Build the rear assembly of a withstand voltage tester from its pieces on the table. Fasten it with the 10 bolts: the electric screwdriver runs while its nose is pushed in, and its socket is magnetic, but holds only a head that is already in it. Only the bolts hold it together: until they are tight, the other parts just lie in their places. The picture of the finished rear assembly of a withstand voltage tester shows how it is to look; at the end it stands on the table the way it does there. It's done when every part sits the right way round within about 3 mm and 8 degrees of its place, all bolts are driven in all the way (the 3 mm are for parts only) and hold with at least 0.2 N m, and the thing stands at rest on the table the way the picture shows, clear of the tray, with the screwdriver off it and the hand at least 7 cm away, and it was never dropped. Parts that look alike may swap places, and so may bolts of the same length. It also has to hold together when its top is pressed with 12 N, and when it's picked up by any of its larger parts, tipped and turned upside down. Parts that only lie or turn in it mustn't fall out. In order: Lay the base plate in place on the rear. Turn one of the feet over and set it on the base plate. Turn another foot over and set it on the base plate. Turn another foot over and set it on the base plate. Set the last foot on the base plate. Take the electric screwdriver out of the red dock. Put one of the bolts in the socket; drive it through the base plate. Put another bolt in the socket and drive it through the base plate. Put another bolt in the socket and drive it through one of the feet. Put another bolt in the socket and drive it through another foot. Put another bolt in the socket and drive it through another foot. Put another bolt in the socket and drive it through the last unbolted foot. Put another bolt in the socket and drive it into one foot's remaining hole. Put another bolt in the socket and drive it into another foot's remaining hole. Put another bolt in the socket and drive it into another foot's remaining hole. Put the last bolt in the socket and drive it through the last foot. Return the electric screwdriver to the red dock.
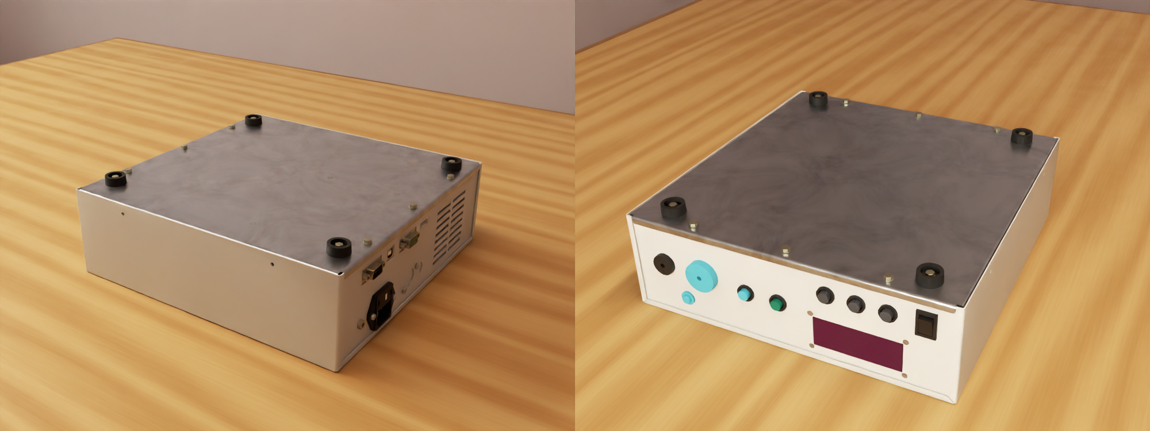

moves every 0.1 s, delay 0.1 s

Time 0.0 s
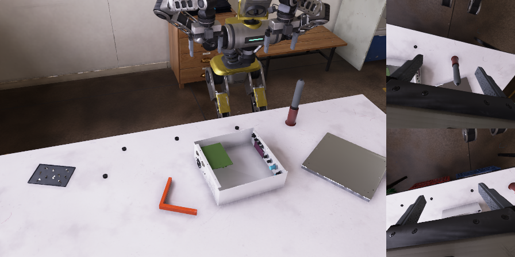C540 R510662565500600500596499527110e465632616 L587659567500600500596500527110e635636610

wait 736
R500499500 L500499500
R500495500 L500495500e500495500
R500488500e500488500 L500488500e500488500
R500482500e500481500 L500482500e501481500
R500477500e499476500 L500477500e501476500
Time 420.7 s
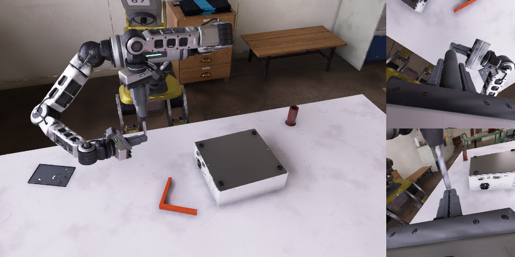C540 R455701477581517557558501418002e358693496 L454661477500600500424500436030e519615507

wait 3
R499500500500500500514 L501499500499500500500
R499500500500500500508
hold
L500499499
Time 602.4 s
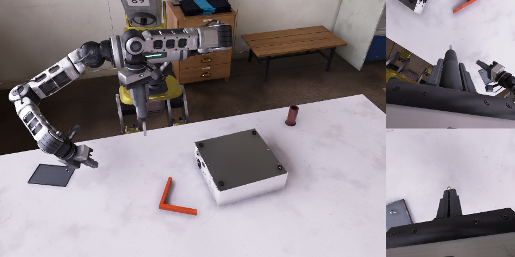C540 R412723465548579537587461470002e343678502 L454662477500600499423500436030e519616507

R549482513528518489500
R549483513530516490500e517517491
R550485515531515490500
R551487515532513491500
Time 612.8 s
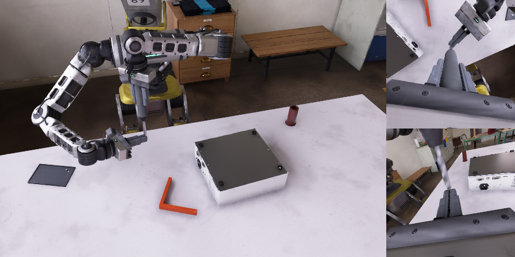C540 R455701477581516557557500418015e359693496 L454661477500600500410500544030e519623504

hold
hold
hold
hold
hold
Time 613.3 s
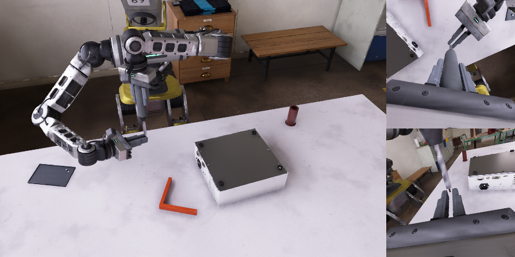C540 R455701477581516557558500418009e359693496 L454661477500600500410501544030e519623504

hold
hold
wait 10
R499500499
R497500498
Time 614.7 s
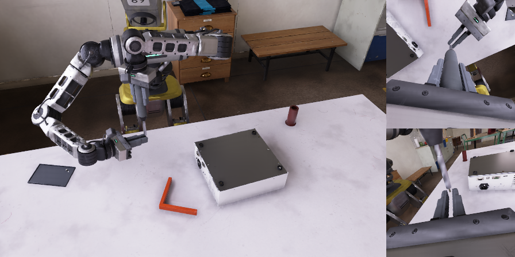C540 R455701477581516557558500418009e359693496 L454661477500600500410500544030e519623504

R493500496501501501500 L500498500
R488501494504502504500 L501496500500501500500e501495503
R484502494508505509503 L507495500500503500500
R481503494513509514503 L517495499500506500500e515494506
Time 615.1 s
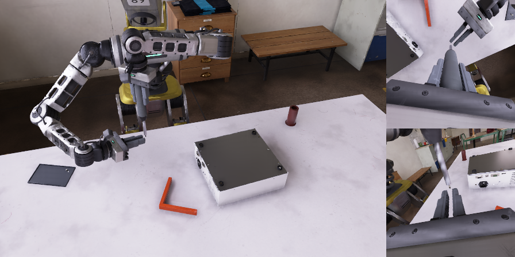C540 R450702474582519555554509416012e355691497 L455660477500600500411501546030e520621504

R477503495518512520496 L527496500500509500500e524491509
R474503496524515525500 L535497500500512500500
R472503497527518528500 L541498500500514500500
R472503497528519528500 L544498498501515500500e534500515
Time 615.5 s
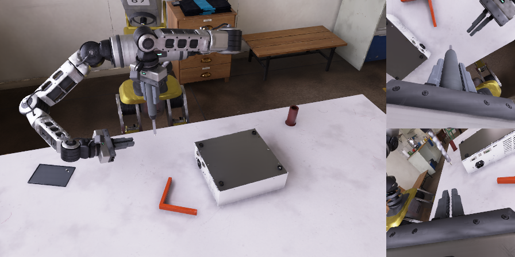C540 R440703472584530546529547417006e344680501 L468659477500600499419500559030e533621508

R473502497528521526500 L544498498501516500500e532496519
R474502496527523524500 L543500498500516500500
R474502496526523522500 L542505499500516499500
R473502497525524521500 L542511499500516500500
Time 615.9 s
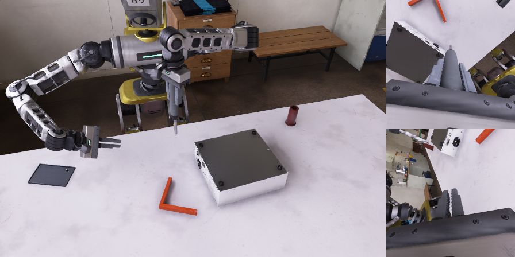C540 R428704471582546534479579442006e336668507 L487660476500600500435500576030e547622516

R472503497525526520500 L539515499500516500500
R471502497525528520500 L533516500500514500500
R470502497525531519500 L523514500501510499500
R470502497525533517500 L515510499501506499500
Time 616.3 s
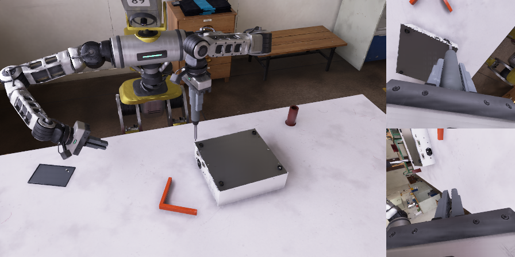C540 R416705469576561522440579491006e330657515 L503667476500600500454500589030e557629521

R471502496524534515500 L508506499500504500500
R473502496522533513500
R475504497520533511500
R476508496519534510500 L500498500
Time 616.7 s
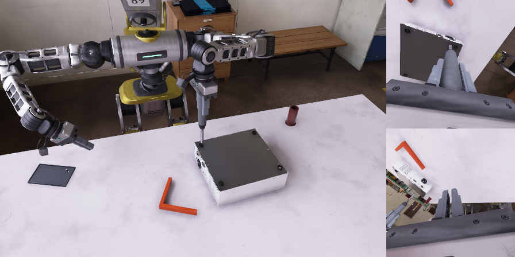C540 R403706467569572508435557549006e328647523 L506669476500600500459500591030e559631522

R478512497518536508500
R479516497517539505500
R479519497516541503500e500484511
R478522497516542503500
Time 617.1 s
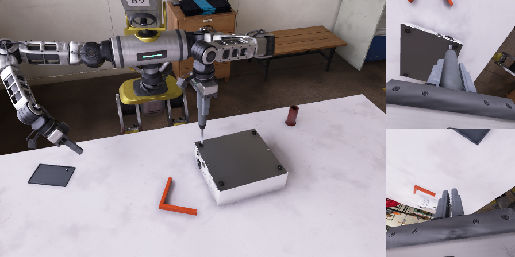C540 R394712466561579491471532590006e327639528 L506669476500600500458500591030e559630522

R479522497515541502500
R481522498514540502500
R482520498513537503500
R484518498512532502500
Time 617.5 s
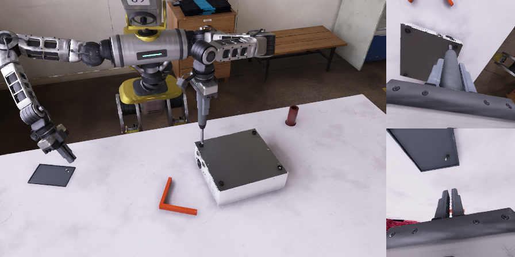C540 R384723464545586475536509593006e329634528 L506669476500600500458500591030e559630522

R486514498510527501500
R490510499507519501500
R494506500504512501500
hold
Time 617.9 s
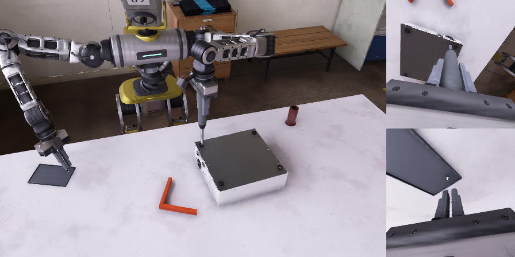C540 R379728464535590473562500579006e329633525 L506669476500600500458500591030e559630522

hold
hold
hold
hold
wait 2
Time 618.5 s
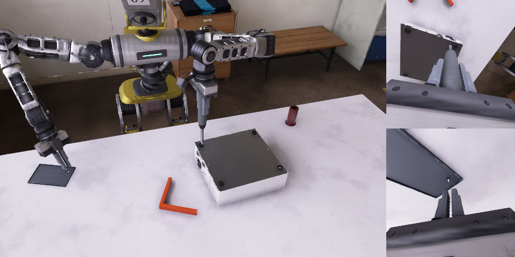C540 R379728464535590473563500578006e329633525 L506669476500600500458500591030e559630522

hold
hold
hold
hold
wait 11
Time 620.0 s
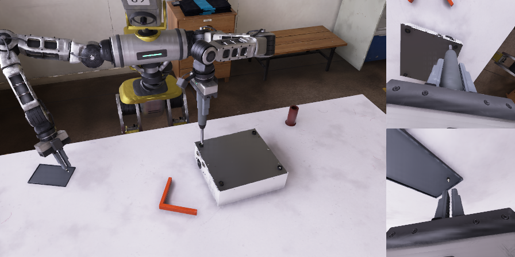C540 R379728464535590473563500578006e329633525 L506669476500600500458500591030e559630522

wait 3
R500502500500501500500 L499502500
R500506501500502500500 L499508500
R500510501501503500500 L498514499
R500513501501503500500 L498517498
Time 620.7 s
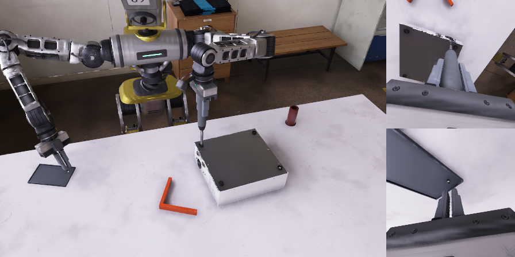C540 R379731464534590472565499576006e329634524 L505674475500600500458500591030e559632522

R500512500500503500500 L499515499
R499508500 L500510499
R499504500 L500505500
R500503501
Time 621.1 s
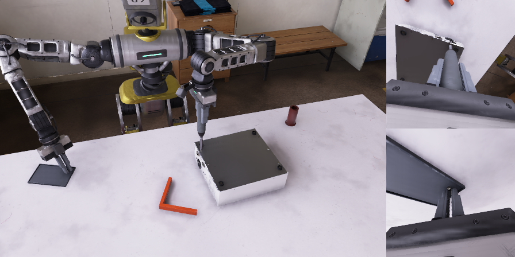C540 R379734464533590471567499575006e329637523 L505677475500600500458500591030e559634521

L500503501
L500503500
hold
R500502501501500500494
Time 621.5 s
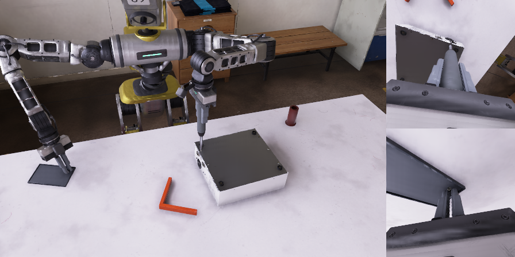C540 R379734464533590471567500574006e329637523 L505677475500600500458500591030e559634521

hold
hold
hold
hold
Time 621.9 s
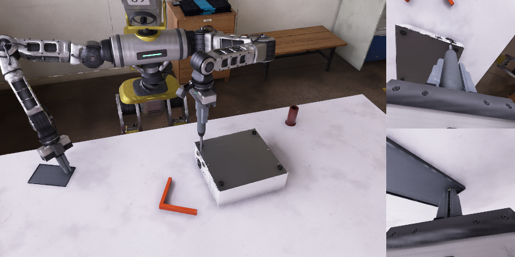C540 R379734464533590471567499574002e329637523 L505677475500600500458500591030e559634521

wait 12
L499502501
L498502502
L497502502
hold
L500500500
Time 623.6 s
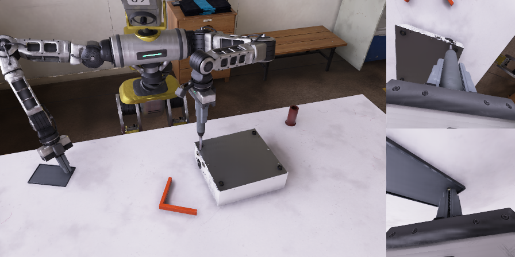C540 R379734464533590471567499574002e329637523 L505678476501600500458500591030e559634521

L501498500
hold
L500499500
hold
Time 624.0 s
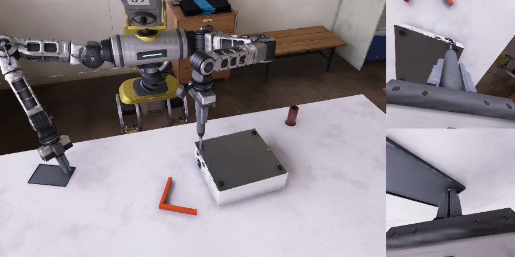C540 R379734464533590471567499574002e329637523 L505678475500600500458500591030e560634521

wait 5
L500501500
L500502500
L500503500
L500503500
